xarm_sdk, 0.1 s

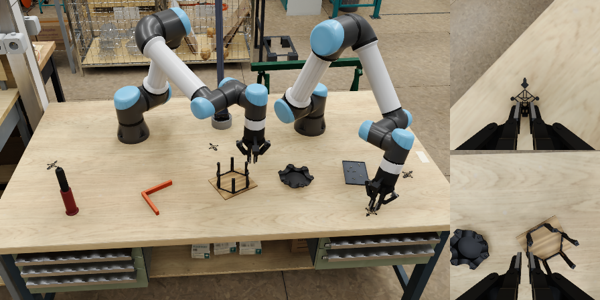R 473 92 165, -1 -2 -100, -4 -100 2, 11. L 613 545 27, 19 -22 -96, -75 -67 0, 13. Camera 1720 -78 1168, -79 4 -61, 6 100 -1
right.set_servo_cartesian([473.3, 92.3, 165.3, 178.6, 0.5, -2.2])
right.set_gripper_position(110)
left.set_servo_cartesian([612.6, 545.5, 27.4, 179.8, -16.9, -48.1])
left.set_gripper_position(127)

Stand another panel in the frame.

right.set_servo_cartesian([477.4, 92.4, 167.5, 178.6, 0.4, -2.2])
left.set_servo_cartesian([612.7, 545.5, 26.7, 179.9, -16.9, -48.1])
left.set_gripper_position(101)
